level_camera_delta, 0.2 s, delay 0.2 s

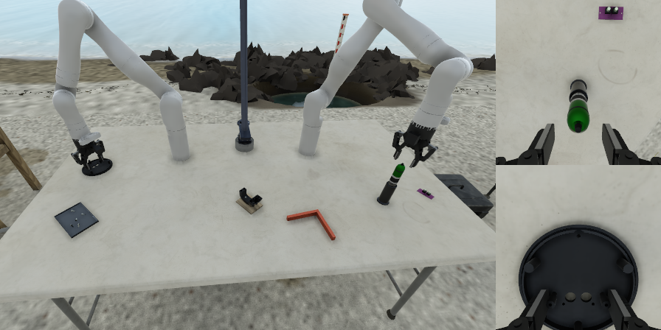R -711 711 900, 0 100 0, -47 0 -88, 63. L 586 514 702, 0 100 0, 58 0 -81, 52. Camera 741, 1 62 78, 100 -2 0

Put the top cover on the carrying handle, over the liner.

R505478497500497500490 L500500500
